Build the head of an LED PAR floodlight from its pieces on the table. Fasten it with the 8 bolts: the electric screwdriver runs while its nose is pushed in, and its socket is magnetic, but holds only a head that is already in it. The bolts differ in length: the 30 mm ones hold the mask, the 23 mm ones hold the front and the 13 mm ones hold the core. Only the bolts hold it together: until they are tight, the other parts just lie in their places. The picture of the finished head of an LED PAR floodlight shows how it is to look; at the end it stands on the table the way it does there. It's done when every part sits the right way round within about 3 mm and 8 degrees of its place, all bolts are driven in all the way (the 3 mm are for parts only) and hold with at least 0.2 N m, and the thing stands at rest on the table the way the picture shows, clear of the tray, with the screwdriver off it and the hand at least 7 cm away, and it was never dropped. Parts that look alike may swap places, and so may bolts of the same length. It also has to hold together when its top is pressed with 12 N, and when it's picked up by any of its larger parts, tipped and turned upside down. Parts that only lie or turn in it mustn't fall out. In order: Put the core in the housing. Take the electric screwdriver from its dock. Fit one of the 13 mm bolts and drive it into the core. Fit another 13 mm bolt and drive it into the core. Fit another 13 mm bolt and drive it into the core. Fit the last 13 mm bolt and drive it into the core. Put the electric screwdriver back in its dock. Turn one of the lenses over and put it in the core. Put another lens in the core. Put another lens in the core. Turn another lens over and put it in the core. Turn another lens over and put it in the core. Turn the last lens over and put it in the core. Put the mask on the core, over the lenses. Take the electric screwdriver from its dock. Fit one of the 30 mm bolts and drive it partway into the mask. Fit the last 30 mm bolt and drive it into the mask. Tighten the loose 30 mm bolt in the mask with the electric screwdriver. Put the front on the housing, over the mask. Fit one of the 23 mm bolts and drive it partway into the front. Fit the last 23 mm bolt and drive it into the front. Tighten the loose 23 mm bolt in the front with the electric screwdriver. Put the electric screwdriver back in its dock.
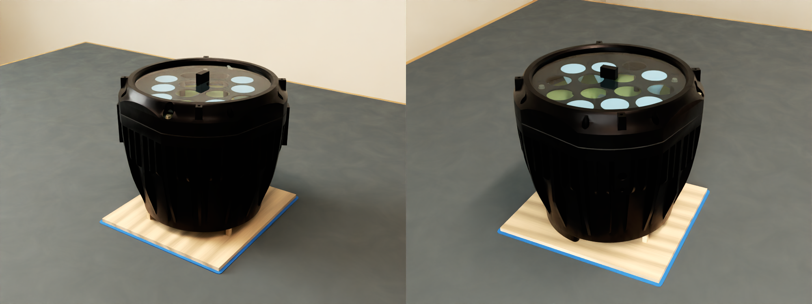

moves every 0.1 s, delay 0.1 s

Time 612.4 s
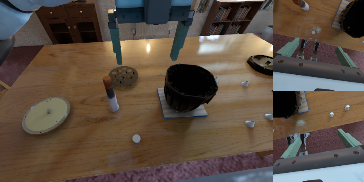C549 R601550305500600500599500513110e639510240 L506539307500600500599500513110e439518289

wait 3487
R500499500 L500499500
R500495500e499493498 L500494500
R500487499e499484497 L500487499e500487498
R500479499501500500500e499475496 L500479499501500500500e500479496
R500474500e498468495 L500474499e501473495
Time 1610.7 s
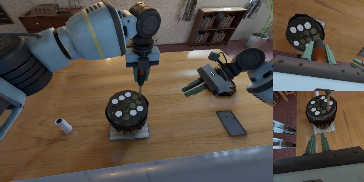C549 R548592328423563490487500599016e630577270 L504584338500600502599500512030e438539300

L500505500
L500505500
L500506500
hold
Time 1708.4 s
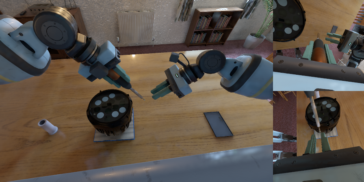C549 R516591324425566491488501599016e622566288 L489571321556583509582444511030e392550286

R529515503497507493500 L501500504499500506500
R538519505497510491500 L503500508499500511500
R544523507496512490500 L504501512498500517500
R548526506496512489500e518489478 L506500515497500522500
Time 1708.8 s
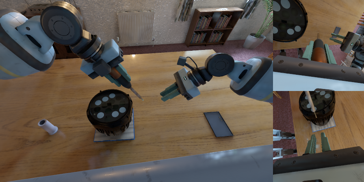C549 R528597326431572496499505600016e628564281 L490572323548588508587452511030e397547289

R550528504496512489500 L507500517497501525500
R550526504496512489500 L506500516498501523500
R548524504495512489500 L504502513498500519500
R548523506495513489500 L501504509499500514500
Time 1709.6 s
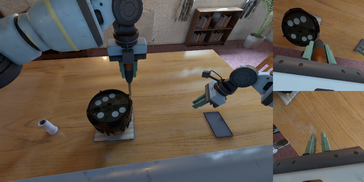C549 R572620331459591506539512591016e639558265 L493574333500600501599500512030e425533298

R547527506496513489500
R547528505495512489500e501499499
R547527505495512489500
R546524506496512489500
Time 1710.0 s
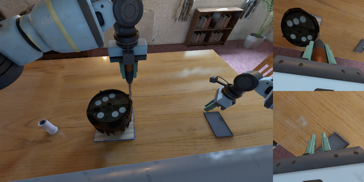C549 R593632334476597505558510581016e639558264 L493575333500600501599500512030e425533298

R547523505496512488500
R544520504496511489500
R538516503497510492500
R528512501498507494500
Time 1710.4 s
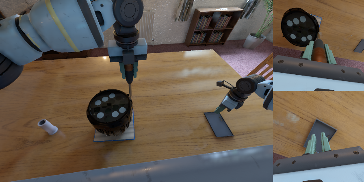C549 R613642336493600502572504569016e638560266 L493574332500600501599500512030e425533298

R518508500499504495500
R509504500499502497500
hold
hold
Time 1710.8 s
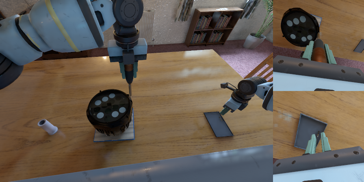C549 R622646336500600499578501563016e637561266 L493575332500600501599500512030e425533298

hold
hold
hold
hold
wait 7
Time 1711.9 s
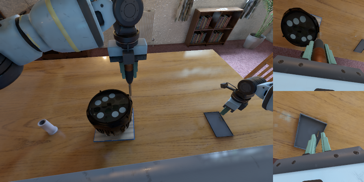C549 R622646336500600499578501563016e637561267 L493575332500600501599500512030e425533298

hold
hold
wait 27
L500500499
L500502499
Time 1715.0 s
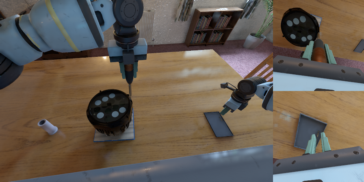C549 R622646336500600499578501563016e637561267 L493575332500600501599500512030e425533298

L501504499
L501505499
L501505499
L500505499
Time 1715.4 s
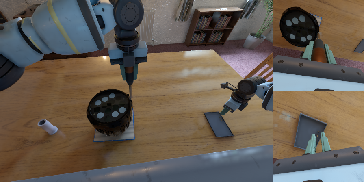C549 R622646336500600499578501563016e637562267 L493577332500600501599499512030e425534298

L500504499
L500503499
hold
hold
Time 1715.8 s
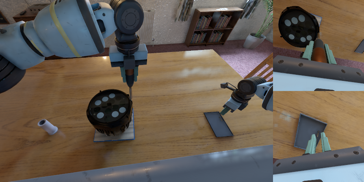C549 R622646336500600499578501563016e637561267 L493579332500600501599500512030e425536298

hold
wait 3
L499500500e499497499
L499501500
L500502501
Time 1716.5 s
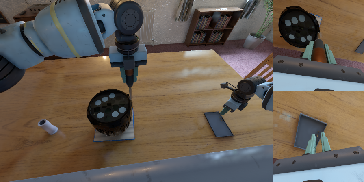C549 R622646336500600499578500563016e637562267 L493579332500600501599500512030e424536298

L500503501
L500502501
L500502500
L499503500
